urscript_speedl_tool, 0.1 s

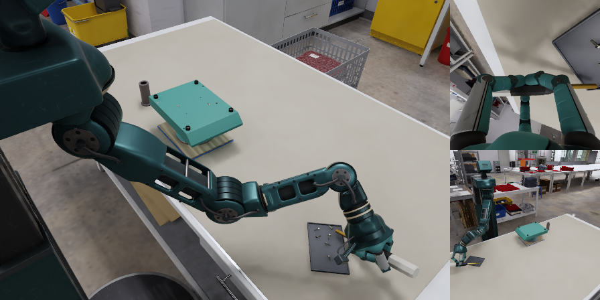R 371 748 442, 45 89 -8, -12 15 98, 15, tips 0 -7 143, 7 4 144, -28 16 153. Base. Camera 813, 0 67 74, 100 -1 0

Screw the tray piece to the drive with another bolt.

speedl(in_tool([0.006, 0.021, 0.001, 0.00, 0.00, 0.00]), a=5)
rq_move(255)
set_thumb([0.000, 0.000, 0.000])
set_index([0.000, 0.000, 0.000])
set_middle([0.000, 0.000, 0.000])
set_base([0.000, 0.000, 0.00])
